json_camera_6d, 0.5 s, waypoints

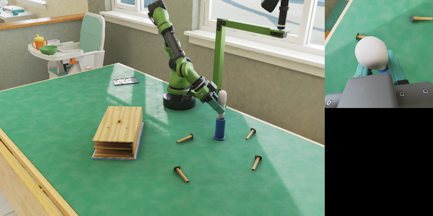R 241 2 1360, 69 71 12, -29 42 -86, 33. Camera 717, 0 -91 -42
{"arm": {"position": [0.241, 0.002, 1.360], "rotation": [0.663, -0.560, -0.498, -0.288, 0.423, -0.859], "gripper": 0.033}}

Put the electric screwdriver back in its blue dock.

{"arm": {"position": [0.241, 0.009, 1.363], "rotation": [0.662, -0.562, -0.496, -0.286, 0.422, -0.860], "gripper": 0.000}}
